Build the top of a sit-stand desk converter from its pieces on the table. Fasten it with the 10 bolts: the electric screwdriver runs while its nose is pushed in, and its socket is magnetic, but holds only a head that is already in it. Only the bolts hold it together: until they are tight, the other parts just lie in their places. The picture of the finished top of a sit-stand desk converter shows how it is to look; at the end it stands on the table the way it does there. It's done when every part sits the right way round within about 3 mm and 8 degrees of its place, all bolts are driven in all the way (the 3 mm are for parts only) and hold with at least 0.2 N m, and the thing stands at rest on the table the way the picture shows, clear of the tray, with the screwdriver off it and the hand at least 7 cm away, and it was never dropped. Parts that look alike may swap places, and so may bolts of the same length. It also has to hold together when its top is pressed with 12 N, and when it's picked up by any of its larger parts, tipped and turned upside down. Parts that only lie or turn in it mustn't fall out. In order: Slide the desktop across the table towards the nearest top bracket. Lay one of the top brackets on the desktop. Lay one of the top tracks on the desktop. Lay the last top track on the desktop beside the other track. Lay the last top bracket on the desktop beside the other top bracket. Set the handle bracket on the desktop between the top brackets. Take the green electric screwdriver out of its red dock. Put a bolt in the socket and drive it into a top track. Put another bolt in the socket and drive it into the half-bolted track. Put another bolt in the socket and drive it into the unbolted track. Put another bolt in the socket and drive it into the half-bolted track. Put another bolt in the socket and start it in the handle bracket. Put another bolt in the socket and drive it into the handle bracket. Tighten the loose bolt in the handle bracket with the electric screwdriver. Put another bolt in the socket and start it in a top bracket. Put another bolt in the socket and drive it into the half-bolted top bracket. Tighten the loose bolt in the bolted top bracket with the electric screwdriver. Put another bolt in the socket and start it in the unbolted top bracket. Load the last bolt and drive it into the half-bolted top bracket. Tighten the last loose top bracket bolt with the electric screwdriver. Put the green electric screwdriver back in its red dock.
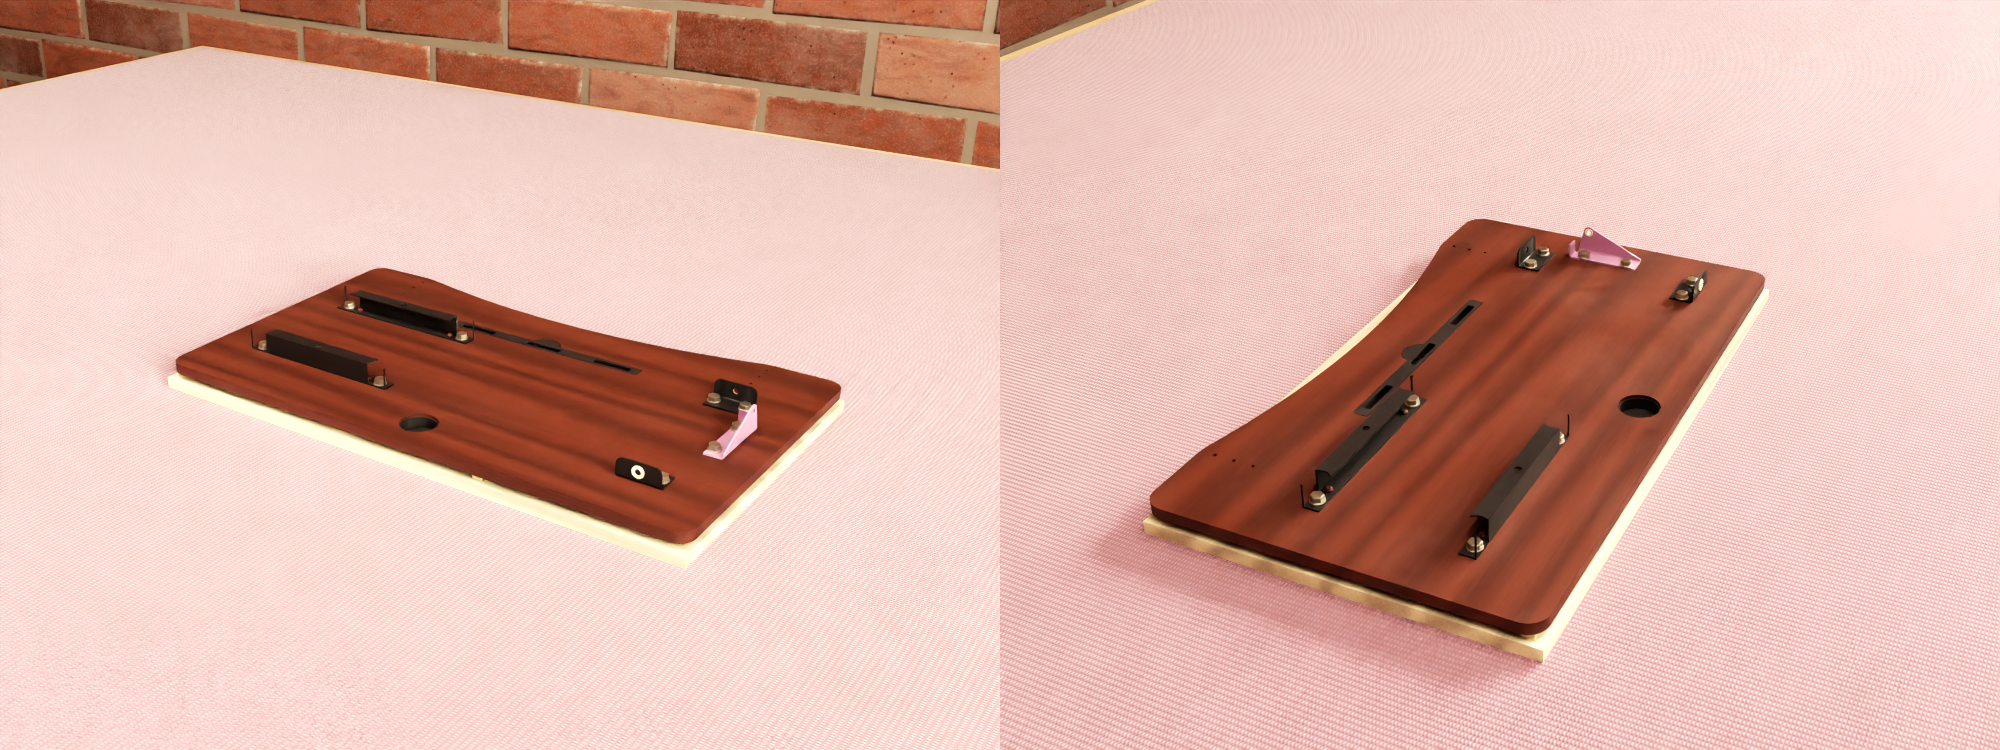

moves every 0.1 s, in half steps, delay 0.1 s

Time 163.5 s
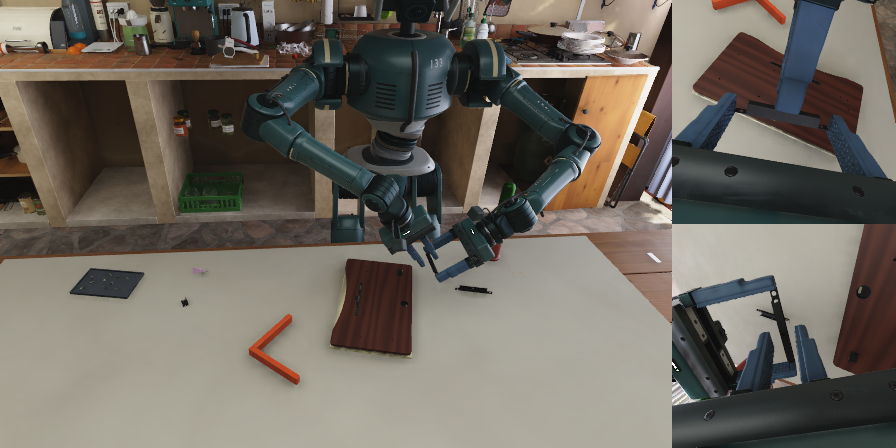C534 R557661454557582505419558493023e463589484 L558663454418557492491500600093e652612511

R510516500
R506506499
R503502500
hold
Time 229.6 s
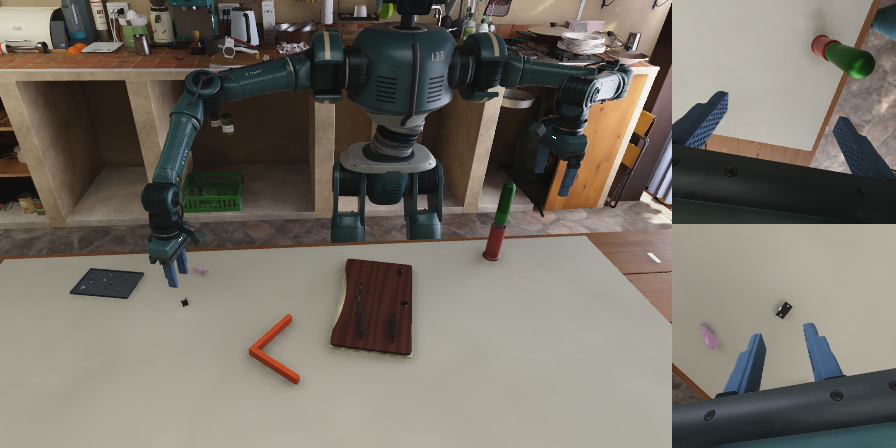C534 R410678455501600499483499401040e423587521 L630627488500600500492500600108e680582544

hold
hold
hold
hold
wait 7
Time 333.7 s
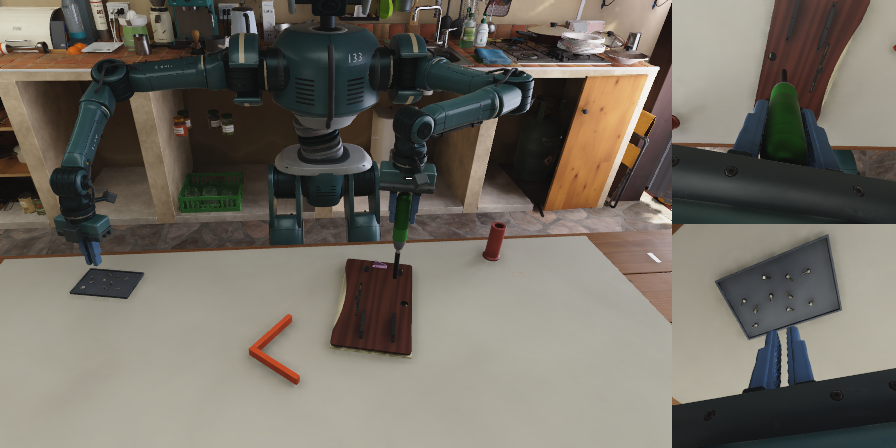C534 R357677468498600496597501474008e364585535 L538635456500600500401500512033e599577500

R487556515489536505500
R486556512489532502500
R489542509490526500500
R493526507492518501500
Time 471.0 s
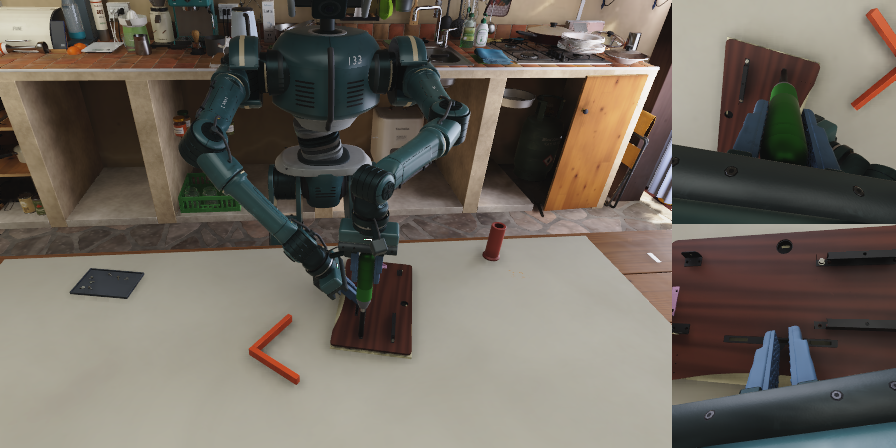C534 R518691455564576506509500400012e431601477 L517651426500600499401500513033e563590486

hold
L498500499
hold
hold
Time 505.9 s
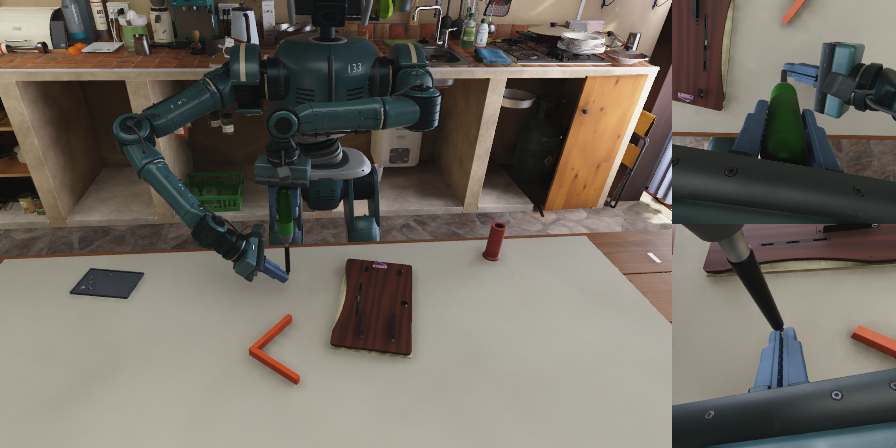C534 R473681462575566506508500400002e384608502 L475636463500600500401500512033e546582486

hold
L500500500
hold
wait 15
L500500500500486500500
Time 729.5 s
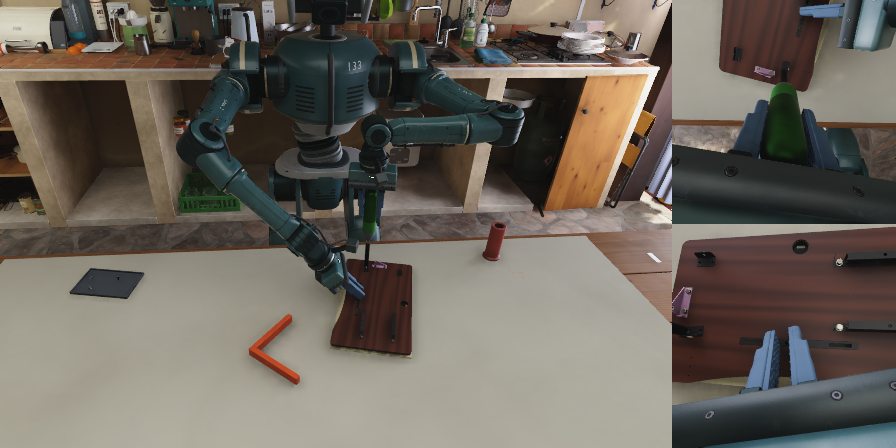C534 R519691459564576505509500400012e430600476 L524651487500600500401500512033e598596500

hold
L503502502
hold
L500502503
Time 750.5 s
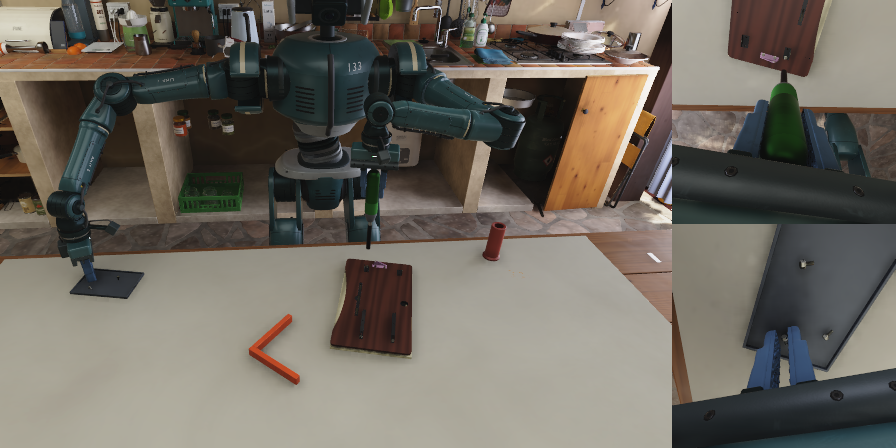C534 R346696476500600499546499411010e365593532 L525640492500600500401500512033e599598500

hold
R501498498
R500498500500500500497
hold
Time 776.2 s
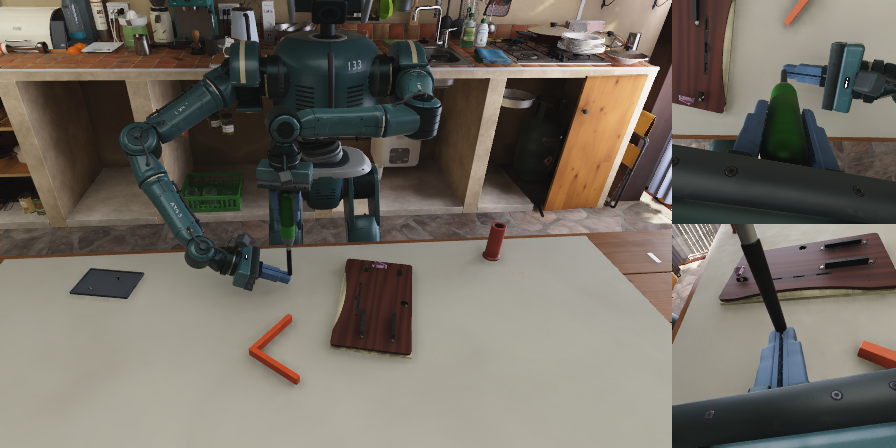C534 R475681462591540508508500400002e386613502 L475638462500600500401500513033e547587485

hold
hold
L500494503
L504480505
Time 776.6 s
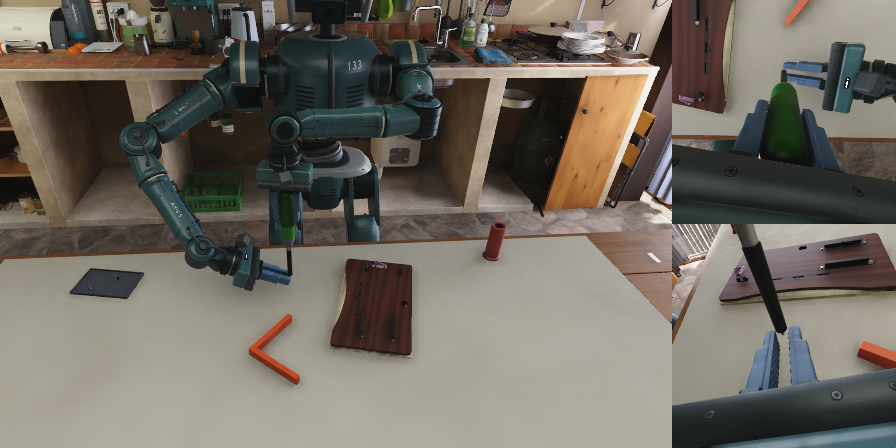C534 R475681462591540508508500400012e386613502 L475638462501600500401501513033e546587485

L519470511
L551480525
L579498537
R496502499499500502500 L592508544
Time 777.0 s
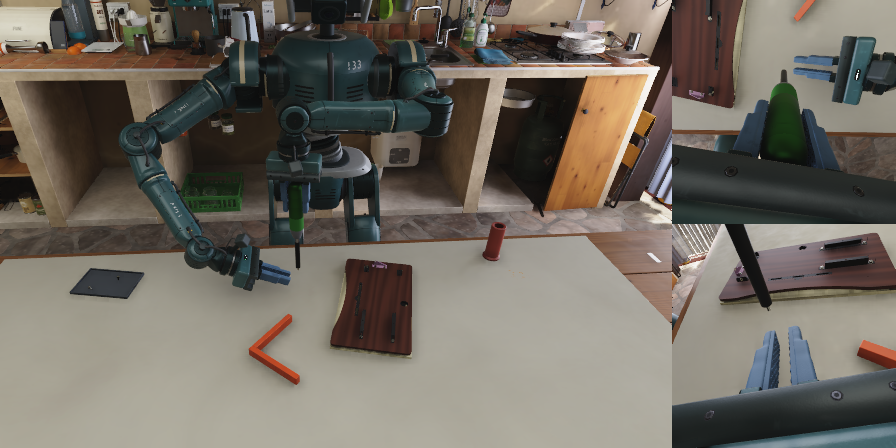C534 R475681462591540508508500400012e386613502 L485634467500600499401500513033e558585485

R501504498498500506500 L592512547
R534504497498500513500 L589514547
R571502497499500519500 L590514546
R588500494498500523500 L590510543
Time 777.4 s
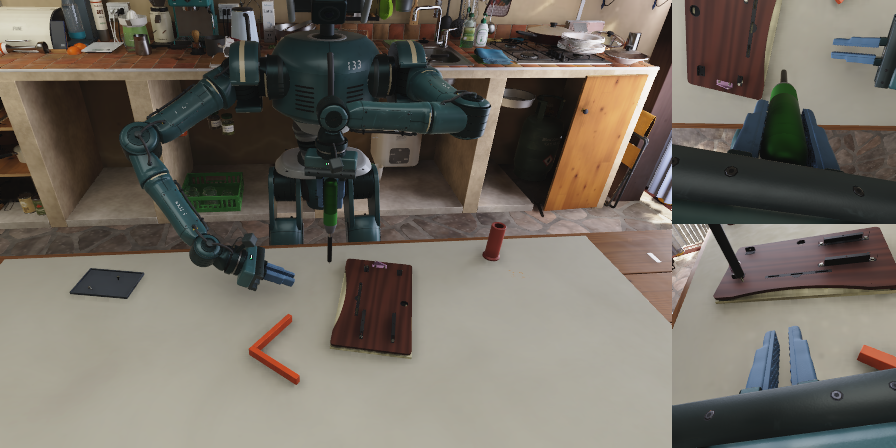C534 R480682461589546507508500400012e387612501 L502637476500600499401500513033e573587488

R589500493497500525500 L587506543
R589500490497500525500e580452427 L587502543
R587504492497500525500 L578506539e576502545
R590504491497500525500 L551520525
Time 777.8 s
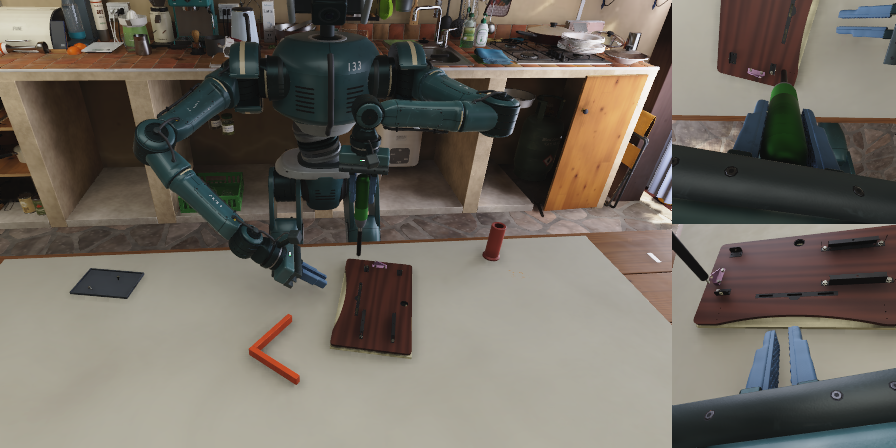C534 R499682459579561506508500400012e401605487 L521639484500600499401500513033e592589495

R592504492497500525500 L523530512
R584512497498500523500 L506528505
R570514499498502520500 L500510500
R540530502
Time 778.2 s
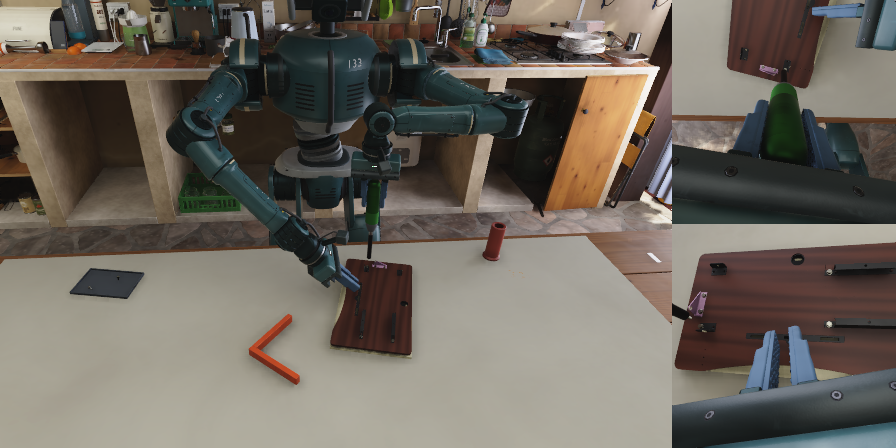C534 R519685458566575505508500400012e432592475 L525644487500600500401500513033e599591500

R513538502499500504500
R500532503
R500518503
R500510503
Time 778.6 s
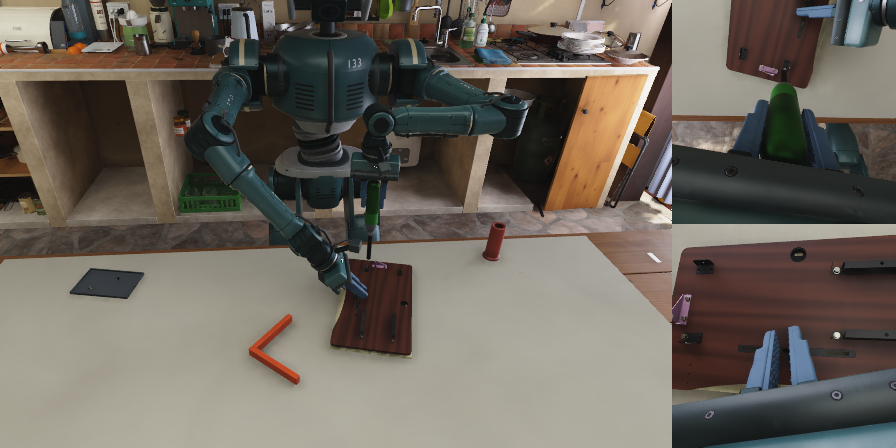C534 R521691459565576505508500400012e435597475 L525644487500600500401501513033e599591500

R500506503 L500500500
hold
hold
hold
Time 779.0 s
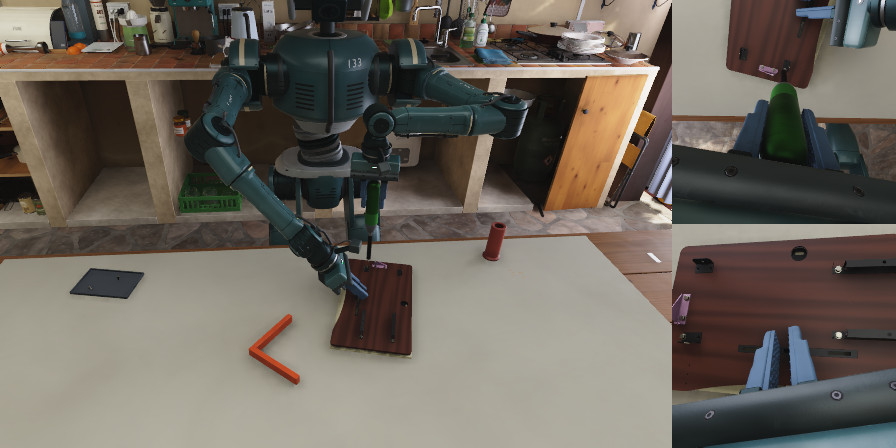C534 R521691459565576505508499400012e435597475 L525644487500600500401501513033e599591500

hold
hold
hold
hold
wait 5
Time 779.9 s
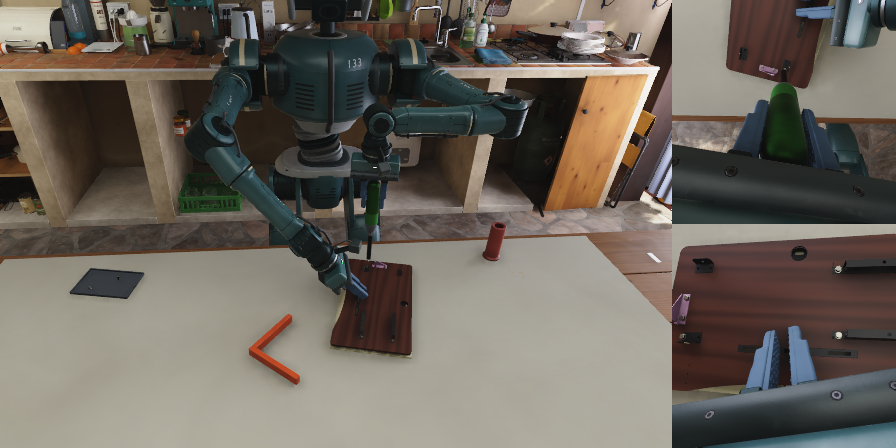C534 R521691459565576505508499400012e435597475 L525644487501600500401501513033e599591500

hold
hold
hold
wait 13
L498498496
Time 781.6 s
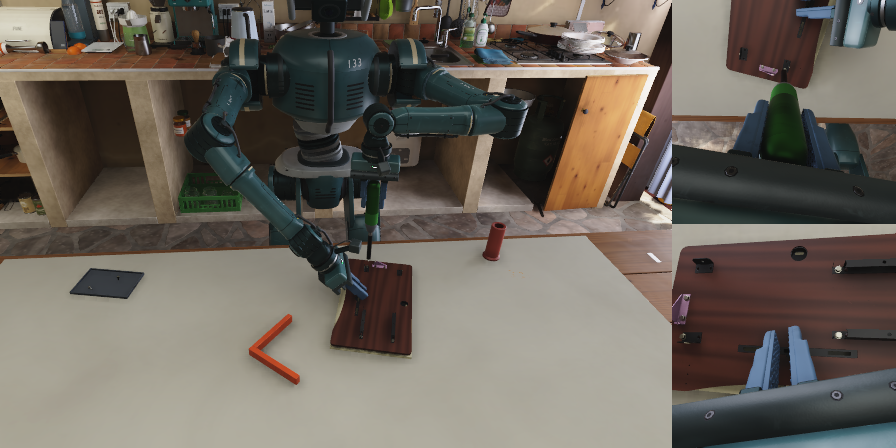C534 R521691459565576505508499400012e435597475 L525644487500600500401501513033e599591500

L497500493
L497502490
L498504489
L498506489
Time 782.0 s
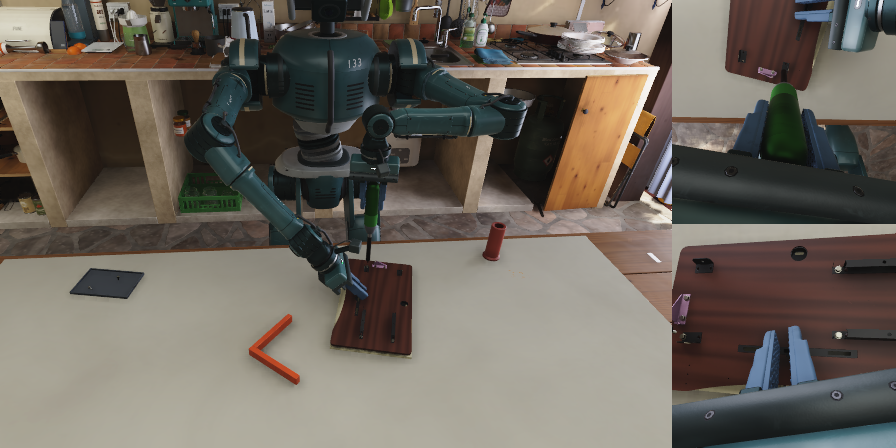C534 R521691459565576505508499400012e435597475 L525645485501600500401501513033e598591500

L499506492500498503500
L497508493
L496508495500500500500
L497508498
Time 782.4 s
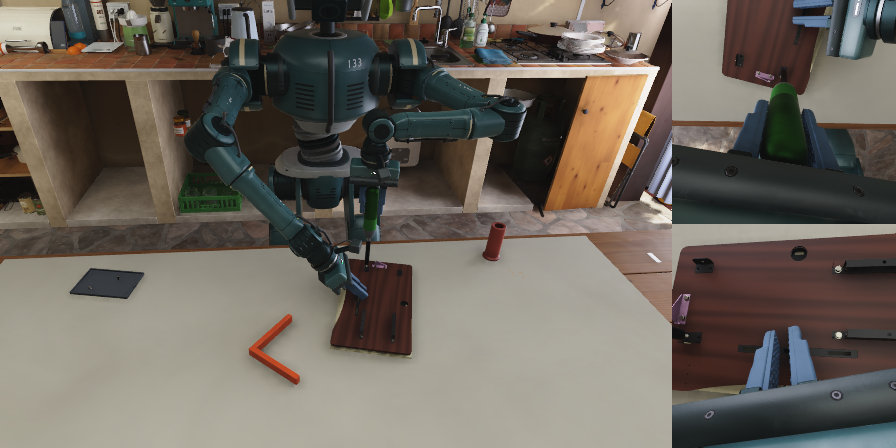C534 R521691459565576505508499400012e435597475 L524647484499600500401499512033e598592499

L500508497
L501508498
L500508500
L500506500
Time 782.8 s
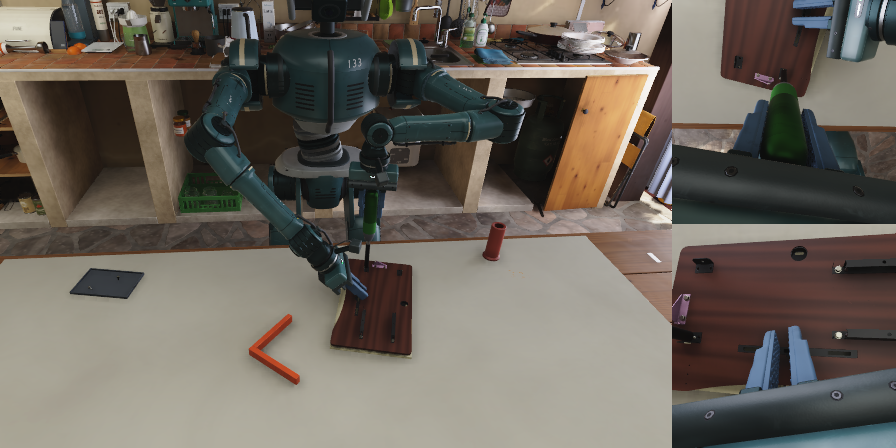C534 R521691459565576505508499400012e435597475 L524649483500600500401500512033e597594499

L500504500
L500504500
L500506500
R500500500 L500498500
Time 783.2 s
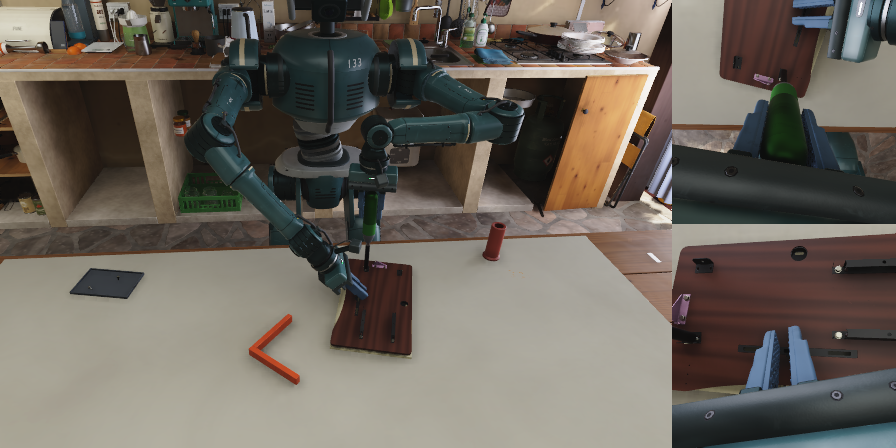C534 R521691459565576505508499400012e435597475 L524650483500600500401500512033e597594499

hold
hold
hold
hold
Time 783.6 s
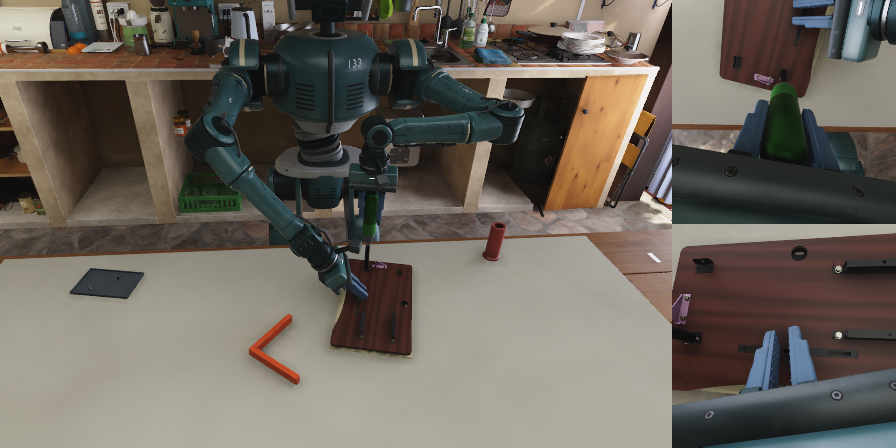C534 R521691459565576505508500400012e435597475 L524650483500600500401500512033e597594499

hold
hold
hold
hold
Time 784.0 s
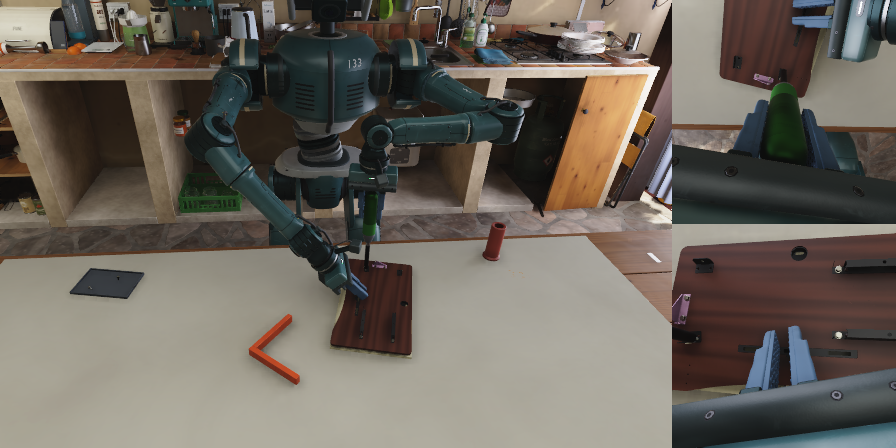C534 R521691459565576505508500400012e435597475 L524650483500600500401500512033e597594499

hold
hold
hold
hold
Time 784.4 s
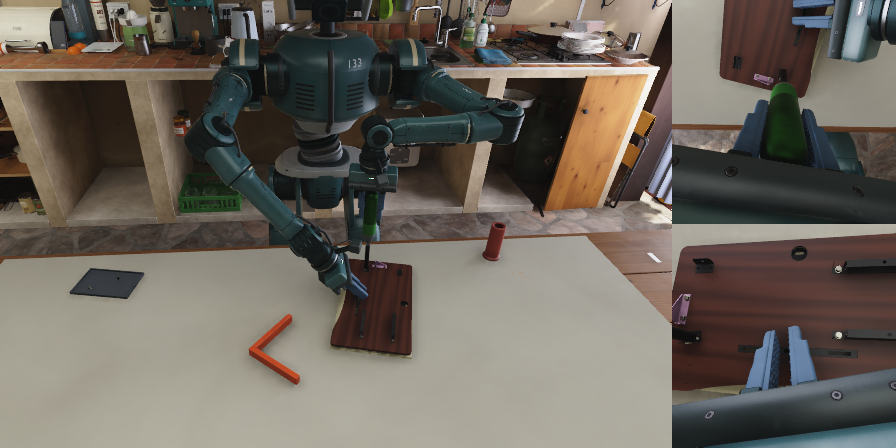C534 R521691459565576505508500400012e435597475 L524650483500600500401500512033e597594499

L501500498
L504500498
L503502500
L500502503
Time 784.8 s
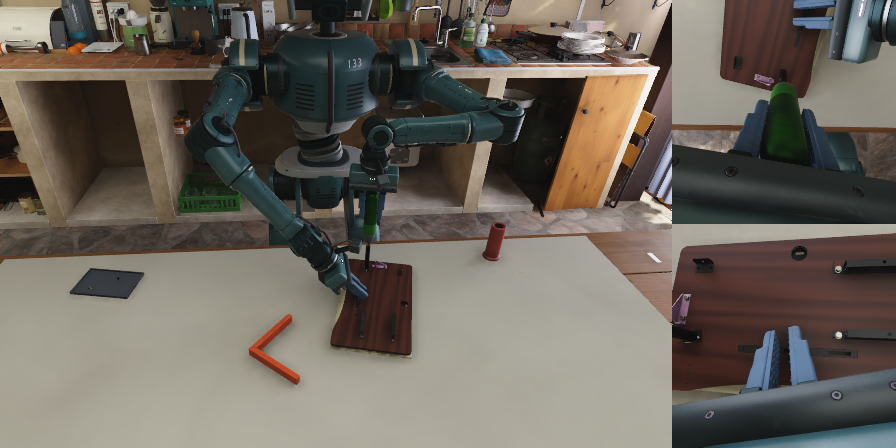C534 R521691459565576505508500400012e435597475 L524650483500600500401500512033e598594499

hold
L498502503
L496502499
L497502498
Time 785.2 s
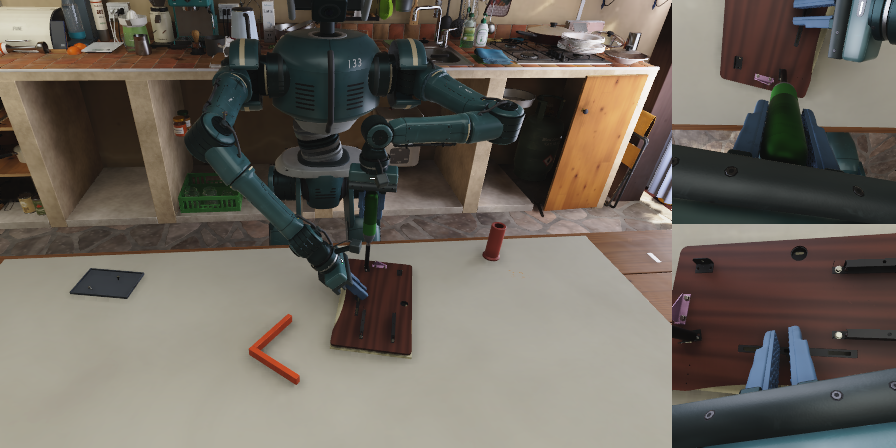C534 R521691459565576505508500400012e435597475 L524650484500600499401500512033e598594499

L499500494
L502500497
L504500498
L504502501
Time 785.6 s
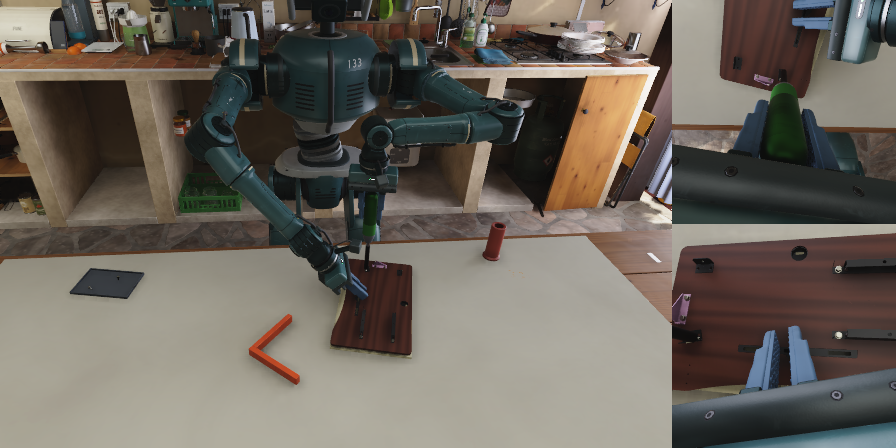C534 R521691459565576505508500400012e435597475 L524650483500600500401500512033e597594499

L503500502
L500500503
L499500502
L497502500
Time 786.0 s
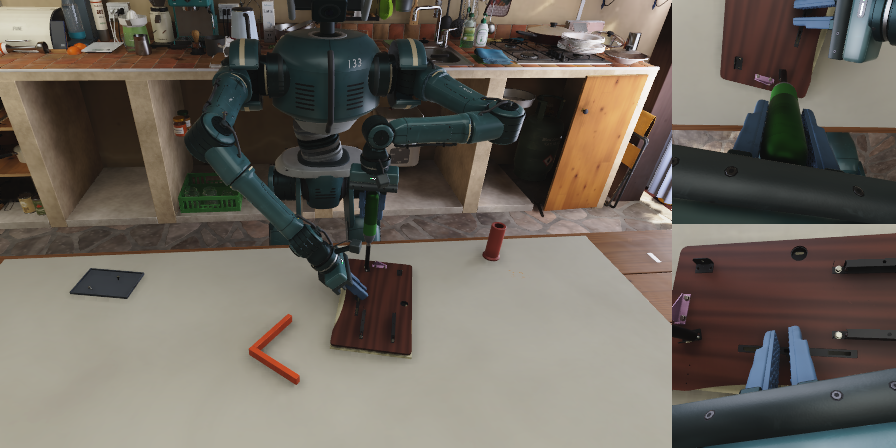C534 R521691459565576505508500400012e435597475 L524650483500600500401500512033e598594499

hold
L500500500
hold
hold
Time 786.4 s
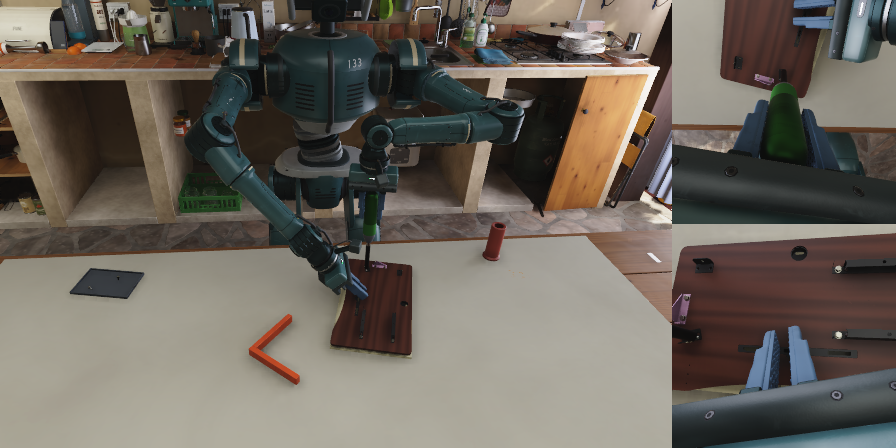C534 R521691459565576505508500400012e435597475 L524650483500600500401500512033e597594499

hold
hold
Le497546508
hold
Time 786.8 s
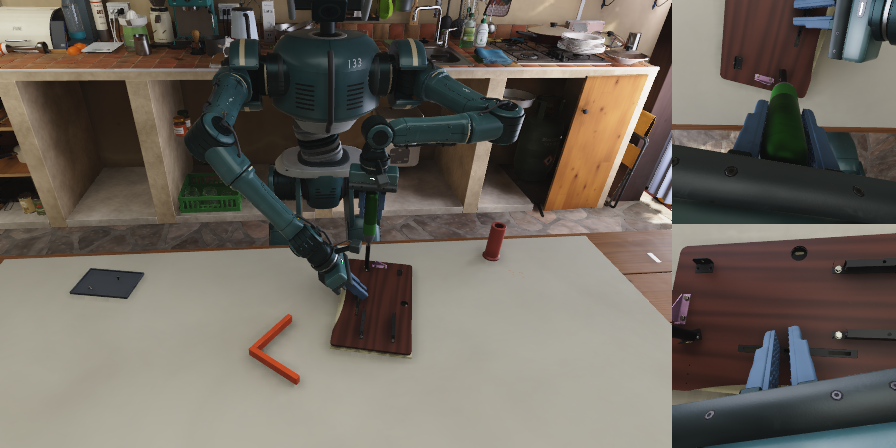C534 R521691459565576505508500400012e435597475 L524650483500600500401500512033e598594499

hold
hold
hold
hold
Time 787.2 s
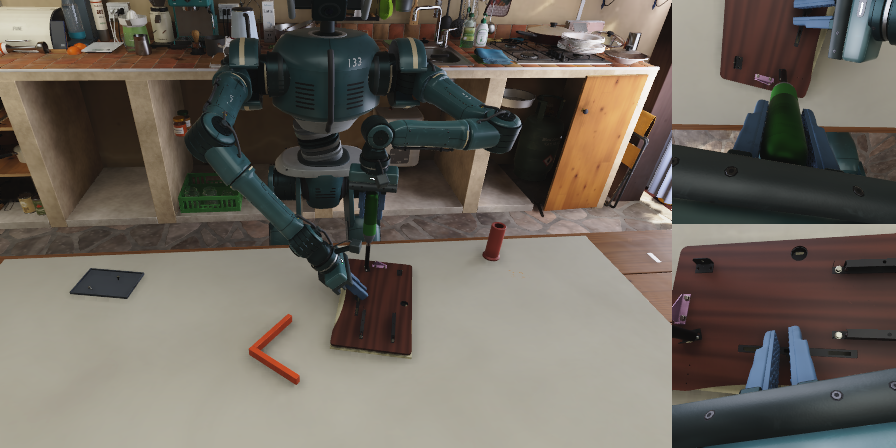C534 R521691459565576505508500400012e435597475 L524650483500600500401500512033e597600500

hold
L501500498
L502500497
hold
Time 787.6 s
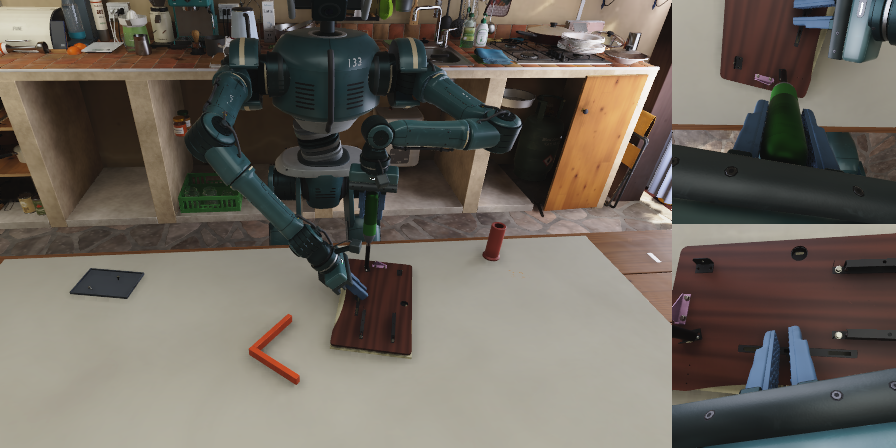C534 R521691459565576505508500400012e435597475 L524650483500600500401500512033e597600500

L502500501
L499502504
L496502505
L496500502
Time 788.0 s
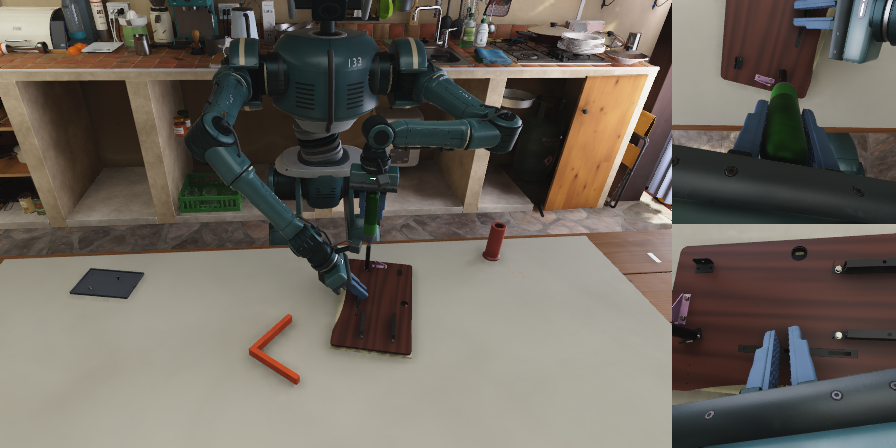C534 R521691459565576505508500400012e435597475 L524650483500600499401500512033e598600501

L497500498
L498502496
L499500494
L502500497
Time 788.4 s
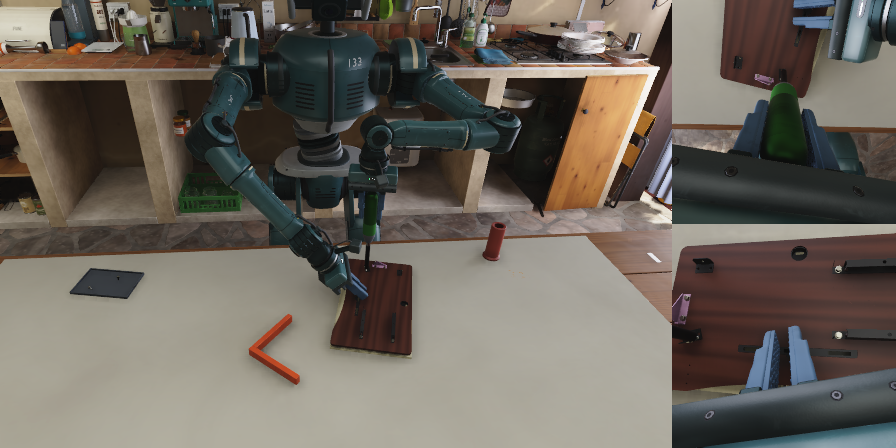C534 R521691459565576505508500400012e435597475 L524650483500600500401500512033e597600500

L504500498
L503500502
hold
L499502504
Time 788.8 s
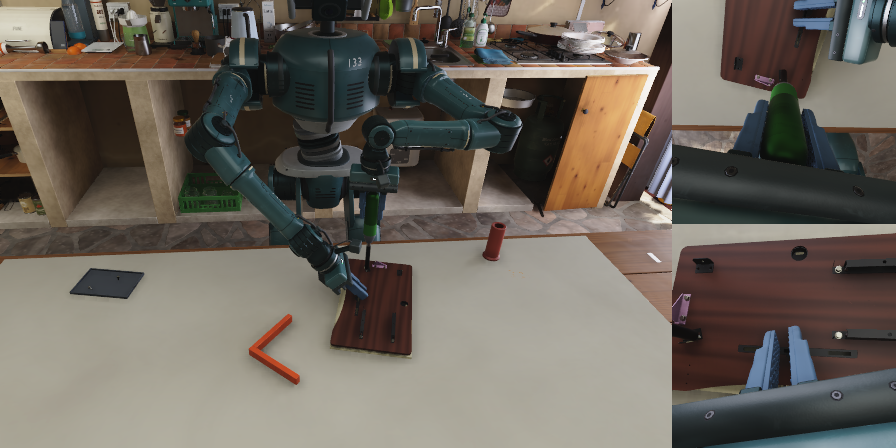C534 R521691459565576505508500400012e435597475 L524650483500600500401500512033e597600501

L498500503
L497500500
L500502497
hold
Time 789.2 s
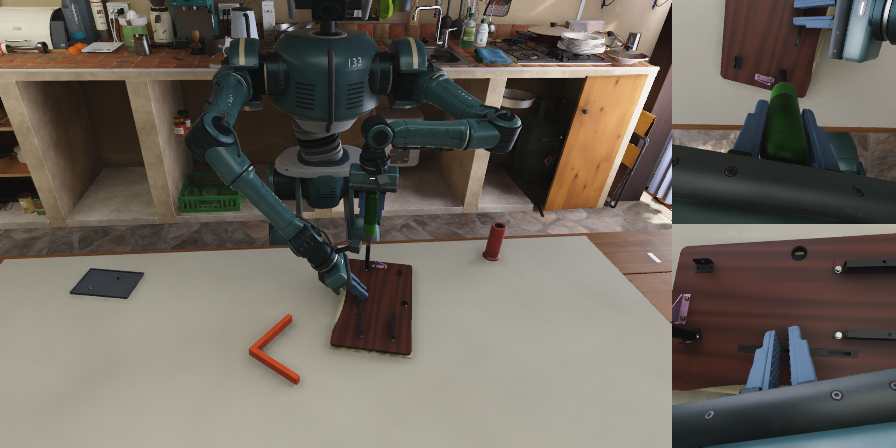C534 R521691459565576505508500400012e435597475 L524650483500600500401500512033e597600500

hold
hold
hold
hold
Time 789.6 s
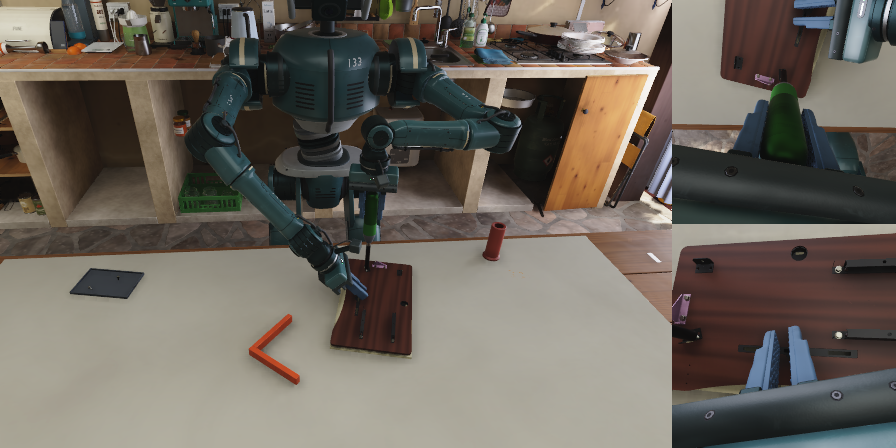C534 R521691459565576505508500400012e435597475 L524650483500600500401500512033e597600500

Le496532505
hold
hold
hold
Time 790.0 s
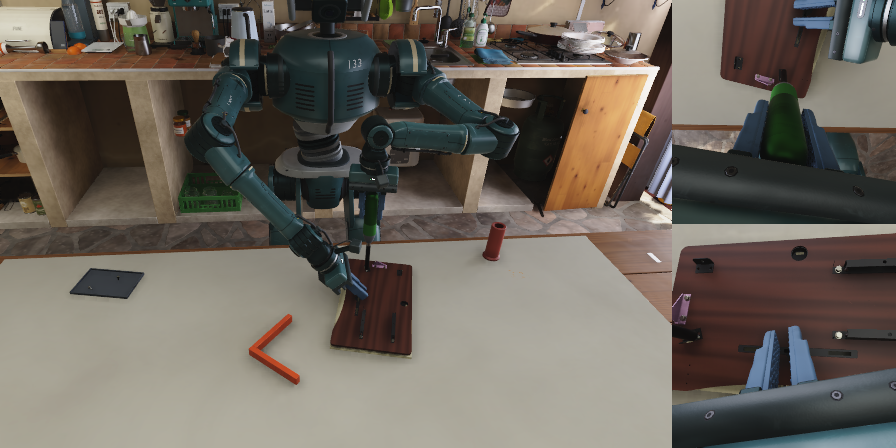C534 R521691459565576505508500400012e435597475 L524650483500600500401500512033e597604501

hold
hold
hold
L500498500
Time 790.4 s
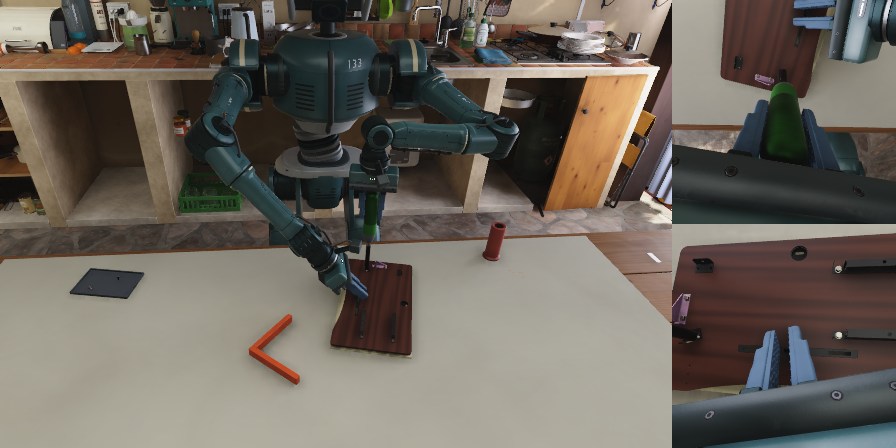C534 R521691459565576505508500400012e435597475 L524650483500600500401500512033e597604501

L500496500
L500494500
hold
hold
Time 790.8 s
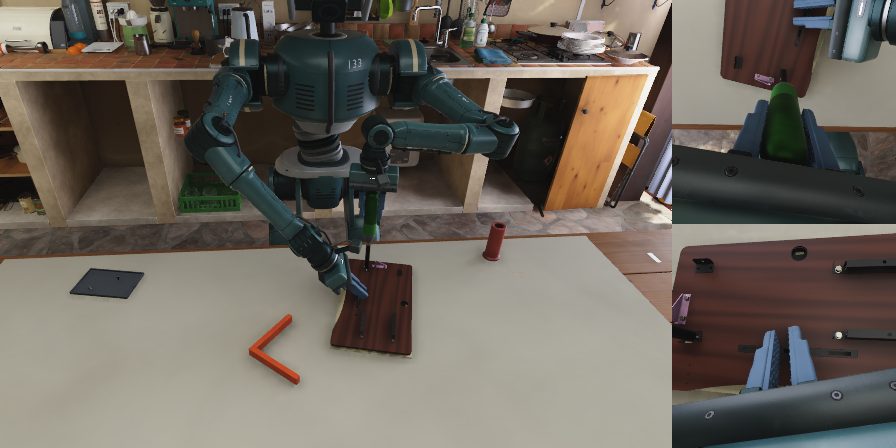C534 R521691459565576505508500400012e435597475 L524649483500600500401500512033e597604501

hold
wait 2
L500500500
L500504500
hold
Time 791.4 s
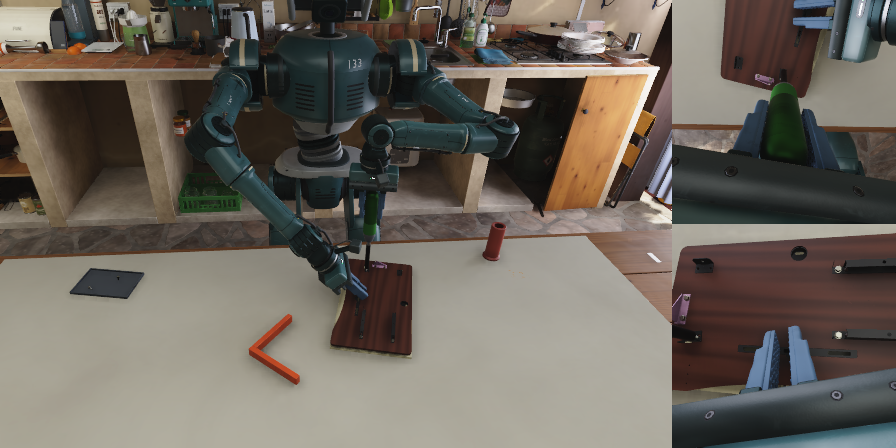C534 R521691459565576505508500400012e435597475 L524649483500600500401500512033e597604501

L502504501
L502504501
L500504503
L499504502
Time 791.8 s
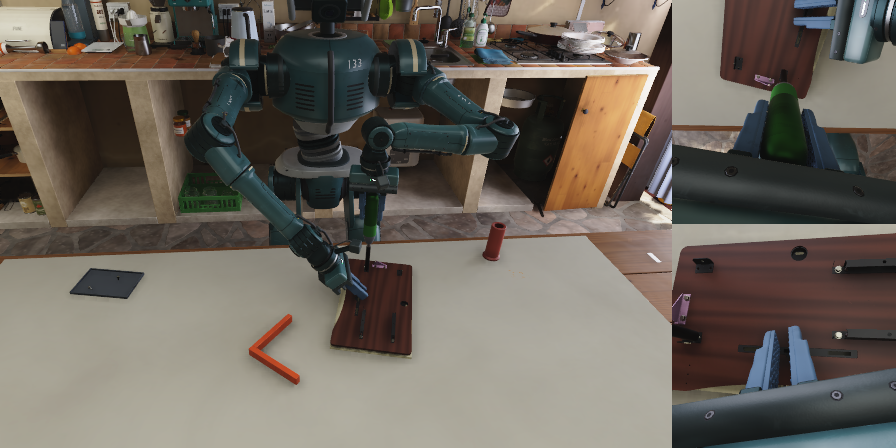C534 R521691459565576505508500400012e435597475 L524651483500600500401500512033e597604501

L500498500
L500498500
hold
hold
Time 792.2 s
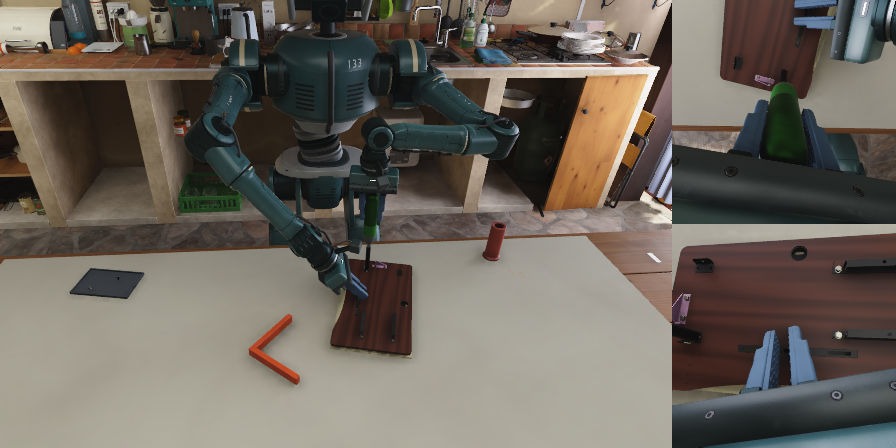C534 R521691459565576505508500400012e435597475 L524651483500600500401500512033e597604501

hold
hold
hold
hold
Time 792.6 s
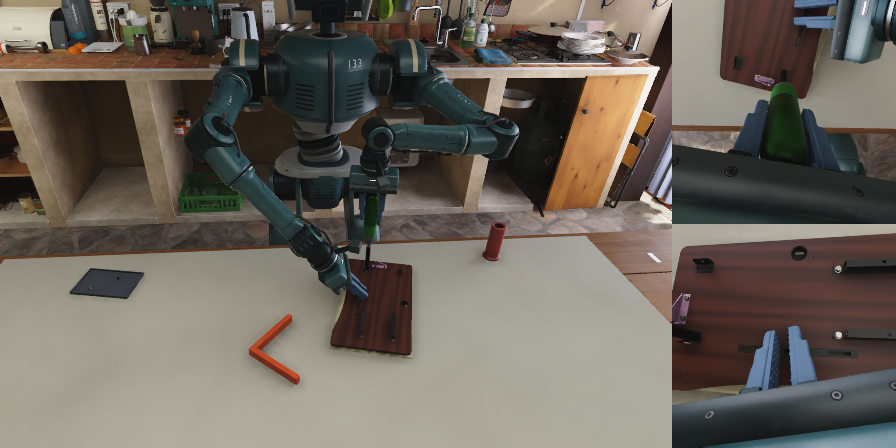C534 R521691459565576505508500400012e435597475 L524651483500600500401500512033e597604501

hold
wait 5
L497500500
L497500498
L500502497
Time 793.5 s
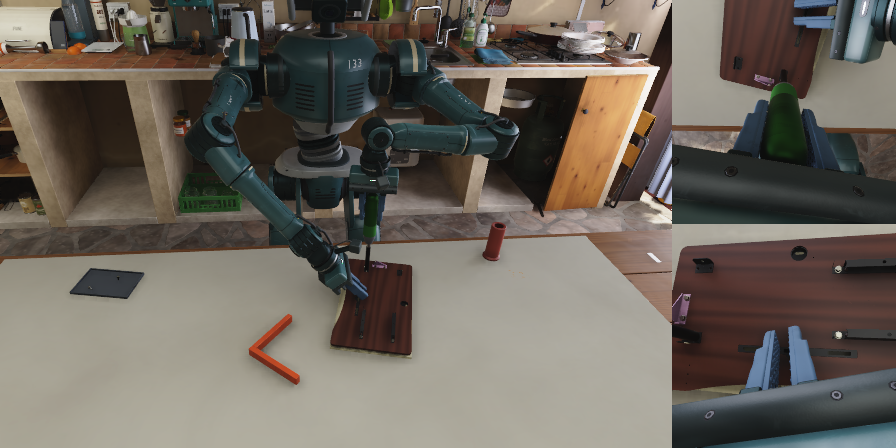C534 R521691459565576505508500400012e435597475 L524651483500600500401500512033e597605501

hold
L504502501
L505500504
L502500504
